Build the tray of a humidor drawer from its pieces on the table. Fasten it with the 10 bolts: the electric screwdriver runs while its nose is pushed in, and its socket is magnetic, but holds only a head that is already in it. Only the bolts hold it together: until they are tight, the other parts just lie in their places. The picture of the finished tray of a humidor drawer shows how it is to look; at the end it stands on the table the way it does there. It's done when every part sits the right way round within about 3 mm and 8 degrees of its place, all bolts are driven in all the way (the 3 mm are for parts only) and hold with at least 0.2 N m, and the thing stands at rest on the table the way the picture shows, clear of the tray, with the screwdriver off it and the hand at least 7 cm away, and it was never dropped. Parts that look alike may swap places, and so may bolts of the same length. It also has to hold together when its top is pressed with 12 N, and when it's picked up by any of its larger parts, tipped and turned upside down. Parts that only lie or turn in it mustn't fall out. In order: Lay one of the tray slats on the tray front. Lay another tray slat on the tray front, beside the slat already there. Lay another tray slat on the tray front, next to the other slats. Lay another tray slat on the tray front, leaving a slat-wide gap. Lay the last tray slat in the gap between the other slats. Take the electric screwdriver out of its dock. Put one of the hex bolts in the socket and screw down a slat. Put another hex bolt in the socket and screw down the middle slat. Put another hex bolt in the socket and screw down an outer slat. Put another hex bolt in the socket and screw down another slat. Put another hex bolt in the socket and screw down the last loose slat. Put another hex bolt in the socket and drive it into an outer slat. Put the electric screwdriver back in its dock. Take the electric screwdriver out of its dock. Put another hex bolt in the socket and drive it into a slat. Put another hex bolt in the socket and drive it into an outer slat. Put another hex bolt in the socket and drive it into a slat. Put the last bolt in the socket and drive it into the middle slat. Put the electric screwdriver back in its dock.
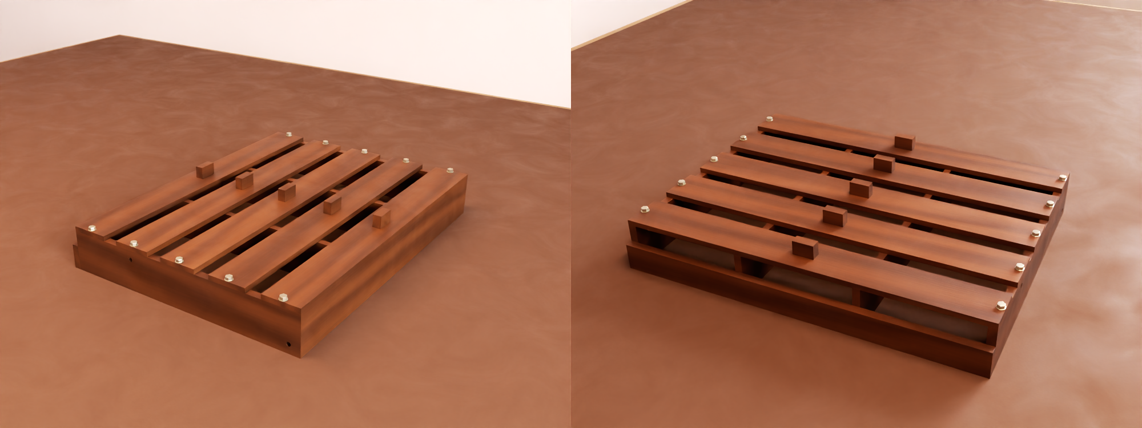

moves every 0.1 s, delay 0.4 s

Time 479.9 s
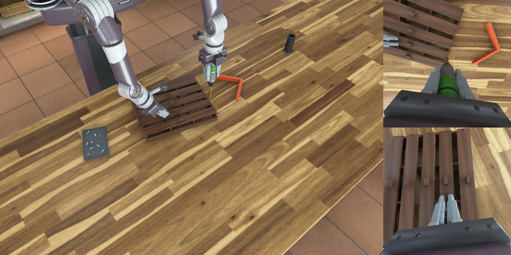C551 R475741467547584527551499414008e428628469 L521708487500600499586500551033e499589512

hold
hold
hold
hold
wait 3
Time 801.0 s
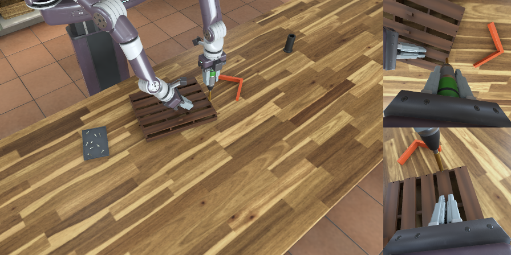C551 R500741479563574524535500406008e435637481 L520715488500600502586499551033e500596511

hold
hold
hold
hold
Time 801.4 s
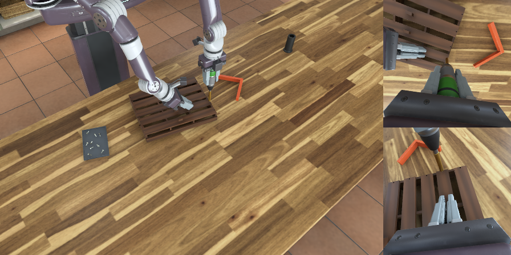C551 R500741479563574524535500406008e435637481 L520715488500600501586500551033e500596511

R498504500
L499502501
hold
L499502501
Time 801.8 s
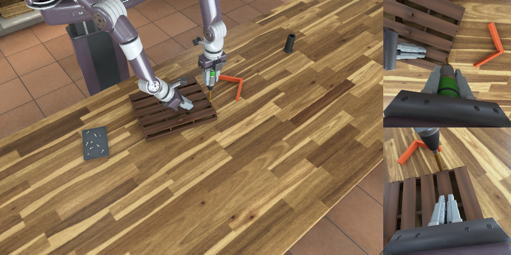C551 R500741478563574524535500406008e435637481 L520715488500600501586499551033e500596511

hold
hold
hold
L498502500
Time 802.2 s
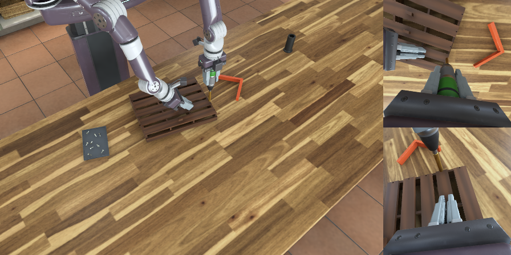C551 R500741478564574524535500406008e435637481 L520715488500600501586500551033e500596511

L498502501
hold
hold
L498502501
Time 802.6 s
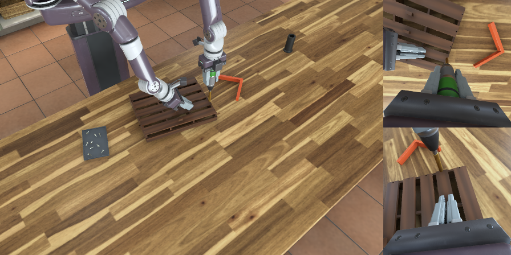C551 R500741478564573524535500406008e435637481 L520715488500600501586500551033e500596511

hold
hold
L499502501
hold
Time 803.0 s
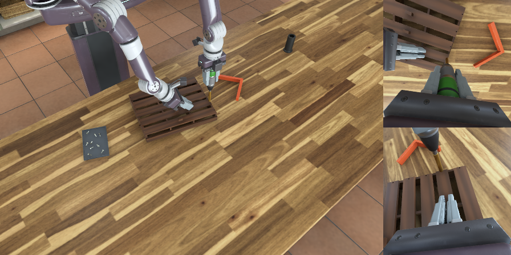C551 R500741478564574524535500406008e435637481 L520715488500600501586499551033e500596511

L499502500
hold
hold
hold
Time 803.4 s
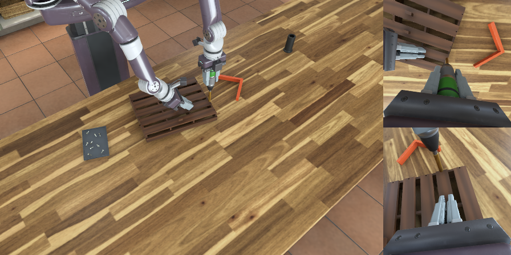C551 R500741478564574524535500406008e435637481 L520715488500600501586500551033e500596511

L499502501
hold
hold
L499503500
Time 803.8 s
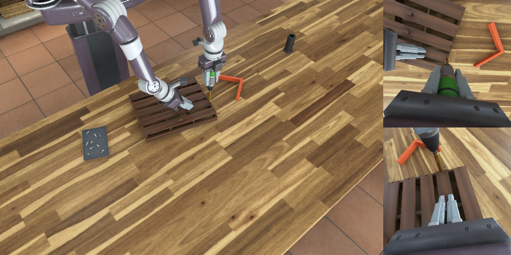C551 R500741478564573524535500406008e435637481 L520715488500600502586499551033e500596511

hold
hold
hold
hold
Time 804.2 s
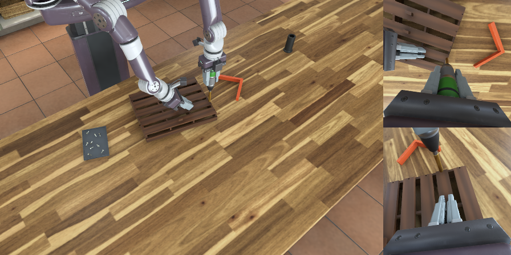C551 R500741478564573524535500406008e435637481 L520715488500600501586500551033e500596511

hold
hold
hold
hold
